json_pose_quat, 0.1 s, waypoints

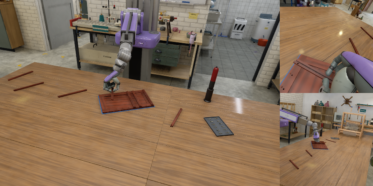R 699 98 63, 22 30 -93, 40 -90 -19, 0, tips 18 36 104, 19 58 104, 7 33 76, -8 29 69, -17 31 61. Base. Camera 1607 496 663, -83 -21 -52, -27 96 5
{"arm": {"position": [0.699, 0.098, 0.063], "rotation": [0.128, -0.964, -0.187, -0.139], "gripper": 0.000, "thumb": [0.018, 0.036, 0.104], "index": [0.019, 0.058, 0.104], "middle": [0.007, 0.033, 0.076], "ring": [-0.008, 0.029, 0.069], "little": [-0.017, 0.031, 0.061]}, "base": [0.000, 0.000, 0.000]}

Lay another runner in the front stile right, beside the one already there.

{"arm": {"position": [0.676, 0.143, 0.063], "rotation": [0.132, -0.963, -0.193, -0.137], "thumb": [0.018, 0.036, 0.102], "index": [0.019, 0.056, 0.102], "ring": [-0.008, 0.029, 0.067], "little": [-0.017, 0.031, 0.062]}}
